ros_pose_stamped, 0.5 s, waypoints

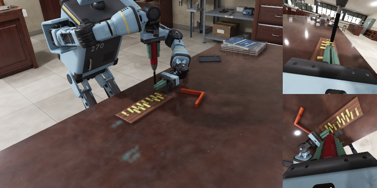R 554 -16 263, -1 0 -100, -35 -94 1, 33. L 548 -3 77, 0 -100 -7, -100 0 0, 2. Base. Camera 1437 -889 731, -66 58 -48, 69 72 -8
right_pose: {position: {x: 0.5542, y: -0.0160, z: 0.2626}, orientation: {x: 0.984, y: -0.177, z: -0.003, w: 0.003}}
right_gripper: {position: 0.0333}
left_pose: {position: {x: 0.5482, y: -0.0035, z: 0.0773}, orientation: {x: 0.519, y: -0.518, z: 0.481, w: 0.481}}
left_gripper: {position: 0.0024}
base: {forward: 0.0000, left: 0.0000, turn_left: 0.000}

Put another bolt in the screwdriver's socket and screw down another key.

right_pose: {position: {x: 0.5535, y: -0.0142, z: 0.2463}, orientation: {x: 0.984, y: -0.177, z: -0.003, w: 0.003}}
right_gripper: {position: 0.0002}
left_pose: {position: {x: 0.5482, y: -0.0032, z: 0.0773}, orientation: {x: 0.518, y: -0.518, z: 0.481, w: 0.481}}
left_gripper: {position: 0.0049}
